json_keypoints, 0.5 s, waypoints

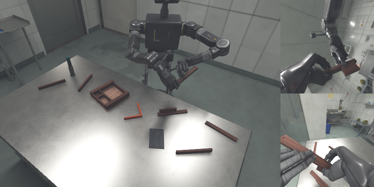R 620 69 295, -28 45 -85, 86 51 -1, 22, tips 15 29 124, 24 66 125, 6 66 125, -9 41 58, -21 40 52. L 585 116 324, 97 14 -20, -25 43 -87, 8, tips 15 -35 124, 24 -58 125, 6 -58 125, -10 -43 56, -22 -42 51. Base. Camera 1542 -95 1059, -73 -4 -68, -6 100 1
{"right": {"points": [653.0, 15.5, 397.5, 602.0, 58.4, 295.6, 637.9, 79.5, 295.0], "thumb": [14.7, 29.4, 124.0], "index": [23.6, 65.8, 125.0], "middle": [6.4, 66.3, 124.7], "ring": [-9.5, 40.5, 57.7], "little": [-21.1, 40.1, 52.4]}, "left": {"points": [468.3, 98.9, 348.0, 581.1, 122.2, 311.3, 588.1, 109.9, 335.9], "thumb": [15.2, -34.9, 124.3], "index": [23.5, -58.2, 125.1], "middle": [5.6, -58.3, 124.7], "ring": [-10.3, -43.2, 56.1], "little": [-22.0, -41.7, 51.1]}, "base": [0.0, 0.0, 0.000]}

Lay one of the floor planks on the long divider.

{"right": {"points": [653.1, 15.6, 397.6, 608.4, 62.1, 295.5, 631.7, 75.8, 295.1], "thumb": [18.2, 58.7, 112.5], "index": [21.6, 50.8, 120.0], "middle": [5.6, 52.7, 119.2], "ring": [-9.9, 42.9, 55.3], "little": [-21.3, 41.4, 51.2]}, "left": {"points": [468.1, 98.7, 348.3, 580.3, 122.9, 309.7, 588.3, 108.8, 338.1], "thumb": [15.2, -32.4, 124.5], "index": [24.0, -61.0, 125.3], "middle": [5.8, -61.0, 125.0], "ring": [-10.4, -43.4, 55.9], "little": [-21.3, -40.9, 51.4]}, "base": [-0.1, -0.1, 0.000]}
